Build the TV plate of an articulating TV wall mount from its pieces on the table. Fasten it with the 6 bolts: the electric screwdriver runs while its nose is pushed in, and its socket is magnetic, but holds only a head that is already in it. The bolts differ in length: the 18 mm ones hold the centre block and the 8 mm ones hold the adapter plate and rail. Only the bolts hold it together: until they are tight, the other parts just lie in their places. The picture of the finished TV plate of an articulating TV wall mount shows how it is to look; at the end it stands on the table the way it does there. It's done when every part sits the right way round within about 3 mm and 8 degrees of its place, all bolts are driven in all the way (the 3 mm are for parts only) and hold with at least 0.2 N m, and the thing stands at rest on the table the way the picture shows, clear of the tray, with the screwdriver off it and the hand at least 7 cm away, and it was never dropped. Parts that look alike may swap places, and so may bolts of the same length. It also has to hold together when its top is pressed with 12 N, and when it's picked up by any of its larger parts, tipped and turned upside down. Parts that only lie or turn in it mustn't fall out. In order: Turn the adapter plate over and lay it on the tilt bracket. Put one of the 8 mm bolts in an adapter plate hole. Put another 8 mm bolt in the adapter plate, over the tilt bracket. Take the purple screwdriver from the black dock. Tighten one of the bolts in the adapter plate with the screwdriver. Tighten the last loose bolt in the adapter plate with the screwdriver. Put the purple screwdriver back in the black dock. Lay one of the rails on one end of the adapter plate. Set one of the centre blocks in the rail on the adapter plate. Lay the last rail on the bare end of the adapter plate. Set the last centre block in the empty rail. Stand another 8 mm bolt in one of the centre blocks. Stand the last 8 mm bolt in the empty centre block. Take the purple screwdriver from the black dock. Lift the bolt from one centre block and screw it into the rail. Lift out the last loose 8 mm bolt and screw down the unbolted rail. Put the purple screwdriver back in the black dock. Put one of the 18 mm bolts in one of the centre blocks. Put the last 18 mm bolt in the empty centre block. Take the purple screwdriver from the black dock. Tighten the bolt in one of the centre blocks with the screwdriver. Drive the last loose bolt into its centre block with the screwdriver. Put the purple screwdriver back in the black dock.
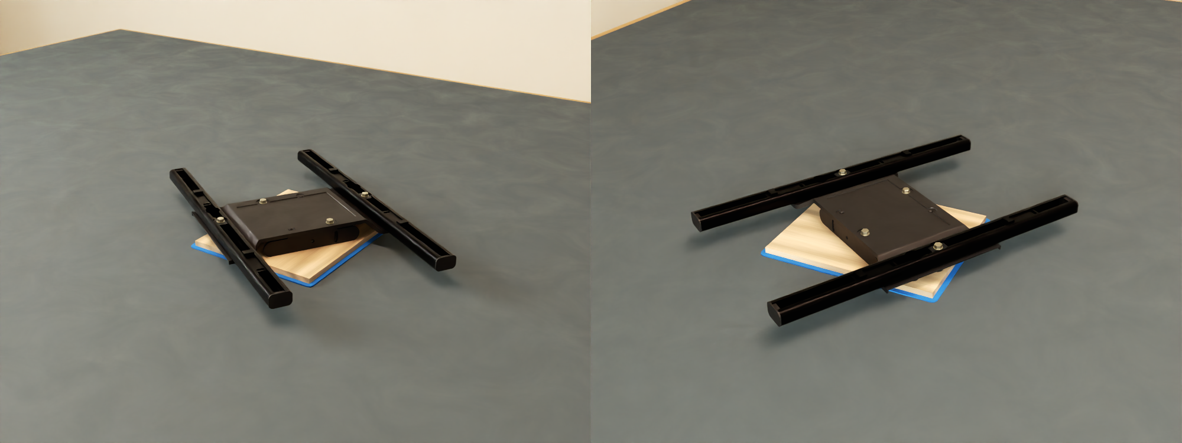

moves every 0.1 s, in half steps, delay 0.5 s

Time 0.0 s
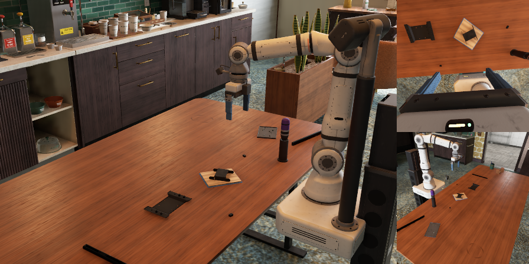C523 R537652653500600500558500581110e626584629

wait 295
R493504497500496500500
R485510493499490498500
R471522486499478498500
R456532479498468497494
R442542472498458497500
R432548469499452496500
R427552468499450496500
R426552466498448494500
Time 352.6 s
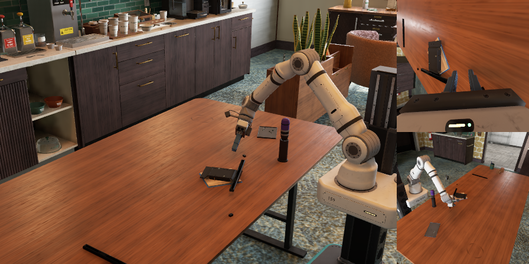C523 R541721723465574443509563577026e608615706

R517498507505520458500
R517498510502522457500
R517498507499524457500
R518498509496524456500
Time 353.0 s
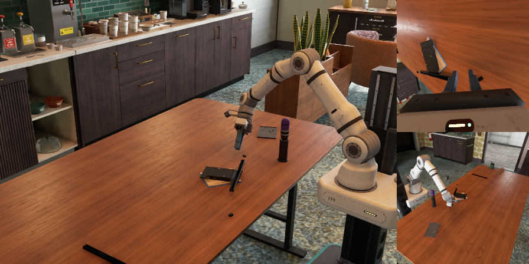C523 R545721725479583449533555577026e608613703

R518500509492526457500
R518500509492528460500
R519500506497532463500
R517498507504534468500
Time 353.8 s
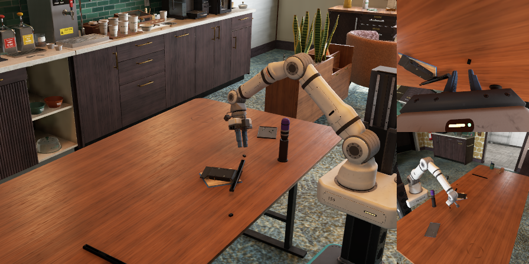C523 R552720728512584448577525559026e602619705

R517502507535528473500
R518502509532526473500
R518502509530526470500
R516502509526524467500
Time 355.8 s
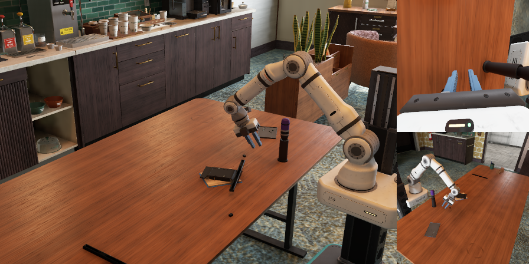C523 R569722735550586499578454458026e599614694

R515504507544524489500
R516504506542526488500
R516504506539526485500
R513504505534526486500
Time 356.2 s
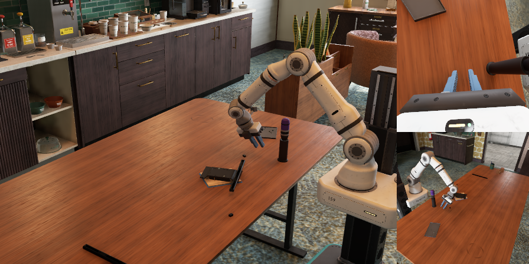C523 R572723736551584518571470437026e600610690

R511508505527520486500
R507514503518514490500
R503518501508508494500
R500518500
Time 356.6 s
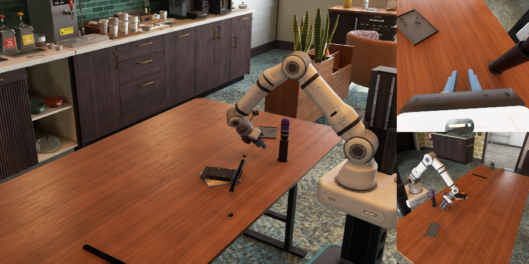C523 R575724738561572532557488419026e596614688

R500514500
hold
hold
hold
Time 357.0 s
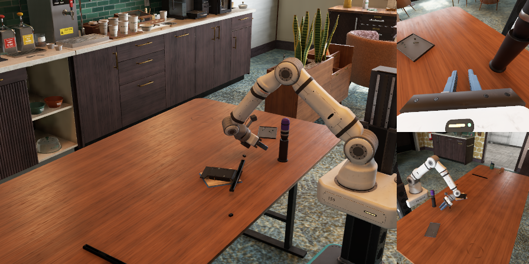C523 R578726739572560535544499410026e590620690

hold
hold
hold
hold
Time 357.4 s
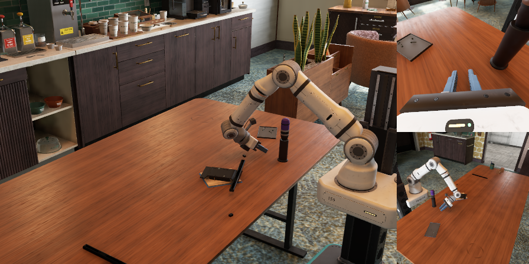C523 R578728739573559535543500410026e588623690

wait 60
R500498500
R500490500
R500482500
R495476496499500503500
R484478491497500507496
R467484484494500512500
R448494478493500517500
R430502469489500522500
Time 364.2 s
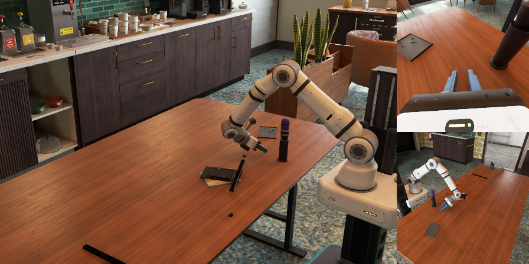C523 R578727739573559535543500410026e589622690

R420504465487498526500
R423504466487498526500
R436504471489500522500
R457510481493502515500
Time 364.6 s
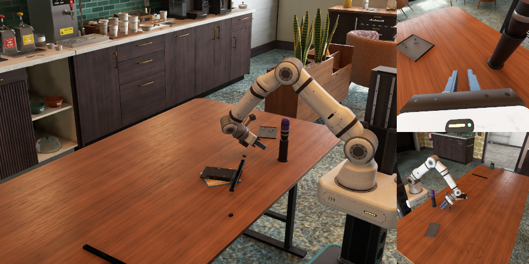C523 R573723736570564533543500410022e590619688

R476514490496500508500
R491516497498500504500
R497512499
hold
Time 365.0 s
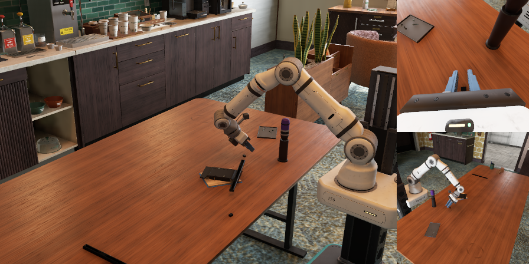C523 R560724731559576529544500410022e589618685

hold
hold
hold
hold
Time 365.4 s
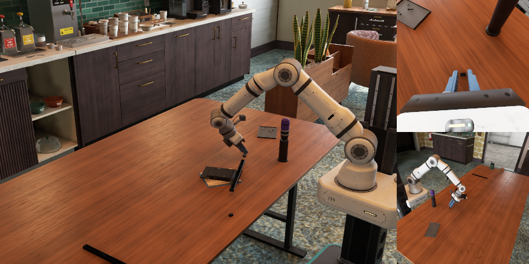C523 R553727728553581525543500410022e588620685

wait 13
R500502500
hold
R500506500
R500508500498502501500
R500512500
R498510501
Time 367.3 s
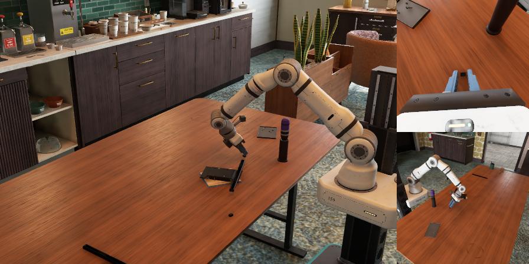C523 R553727728553581525543500410022e588620685

R497508499
R497506499
R500504500
hold
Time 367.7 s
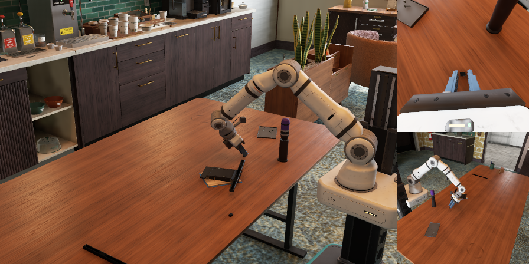C523 R553729728553581524542500409022e587620685

hold
hold
hold
hold
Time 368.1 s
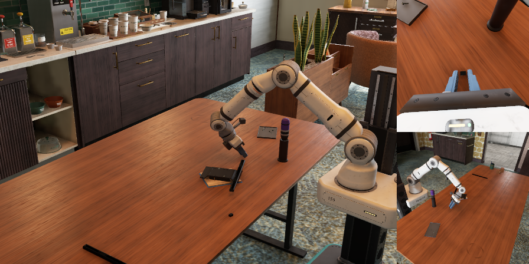C523 R553730728553581524542500409022e586622685

hold
R500500500500500500478
hold
hold
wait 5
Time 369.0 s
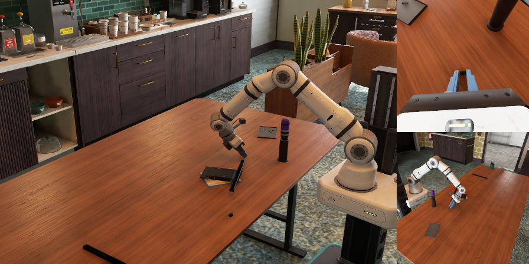C523 R553730728553581524542500409014e586622685

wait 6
R500500500498500504500
R500500500495500511500
R501498502490500521500
R503498501486500529500
R503498501482502537500
R500498500479502544500
R500498500477500545500
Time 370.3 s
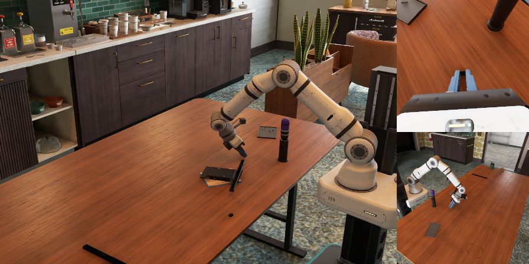C523 R553730728550583523542500409013e587620686

R503496501477500545500
R503496501478500542500
R501496502481500540500
R500498500483500536500
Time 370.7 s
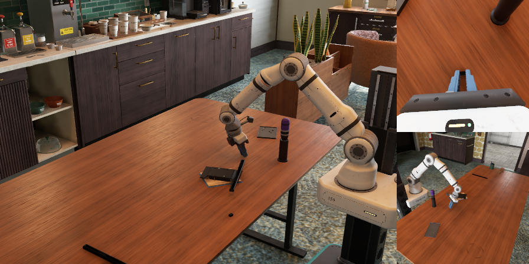C523 R553730728532594515542500409013e594614687

R500500500484500533500
R500500500484500530500
R500502500486500529500
R502502499486500529500
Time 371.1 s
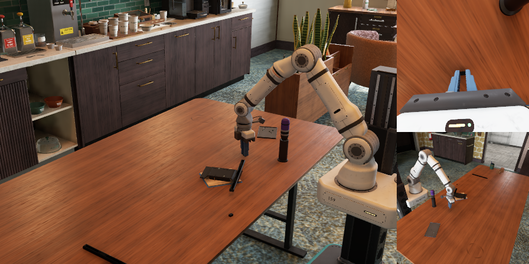C523 R554730728499600499542500409013e608606690

R502500499487500526500
R502500499487500526500
R500500500487500526500
R501502502487500526500
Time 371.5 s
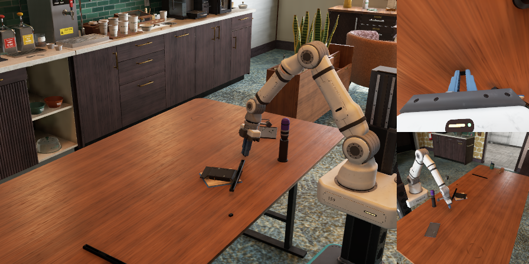C523 R554730728477597489542500409013e613604693

R499500503488500525500
R498502501493500517500
R500502500495500511500
hold
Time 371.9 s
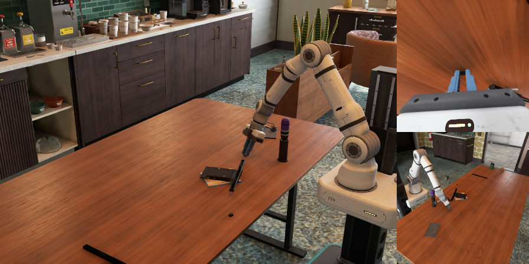C523 R554730728459589481542499409013e617604698

R500502500499500503500
hold
hold
hold
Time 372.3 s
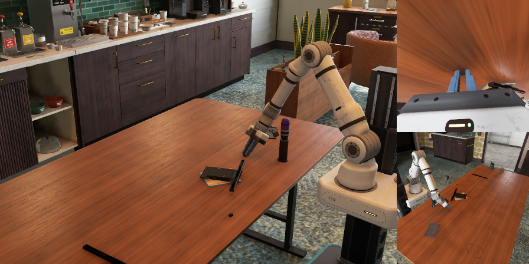C523 R554730728448582476542500409013e618606701

hold
hold
hold
R499502498500500500515
